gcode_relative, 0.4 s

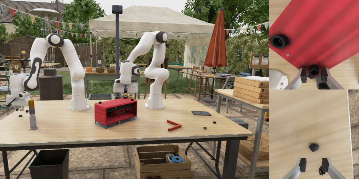R 247 -788 822, 0 0 -100, -34 -94 0, 32. L 301 48 933, 0 -1 -100, -7 -100 1, 28. Camera 1767 -81 1281, -97 14 -19, 13 99 2

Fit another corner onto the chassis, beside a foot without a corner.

T1 G91 G1 X-0.8 Y-1.0 Z-2.0 A0.5 B0.5 C5.7 S31.5
